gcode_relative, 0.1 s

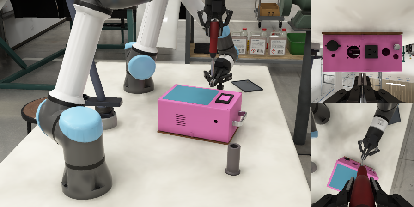R 414 153 346, 0 0 -100, 99 15 0, 37. L 419 178 130, -26 -95 -18, 97 -26 0, 2. Camera 427 -1422 690, -14 91 -38, 99 15 -2

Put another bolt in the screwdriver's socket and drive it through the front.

T1 G91 G1 X0.2 Y0.4 Z-1.7 A0.0 B0.0 C0.0 S27.3
T2 G91 G1 X0.0 Y0.0 Z0.0 A0.0 B0.0 C0.0 S0.0
